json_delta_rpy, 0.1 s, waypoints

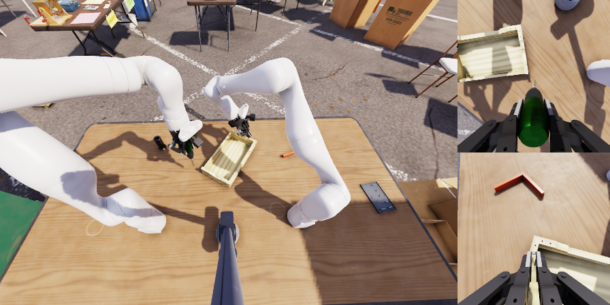R 487 -130 868, -17 -55 -82, -95 30 -1, 6. L 293 152 1027, 0 -1 -100, -76 65 0, 32. Camera -90 -2 1573, 54 -2 -84, -3 -100 0

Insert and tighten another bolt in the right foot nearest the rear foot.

{"right": {"position": {"x": 0.2, "y": -0.7, "z": -0.7}, "rotation": {"roll": 0.4, "pitch": 0.0, "yaw": 0.0}, "grip": 0.00}, "left": {"position": {"x": 0.5, "y": -0.5, "z": 0.7}, "grip": 0.00}}
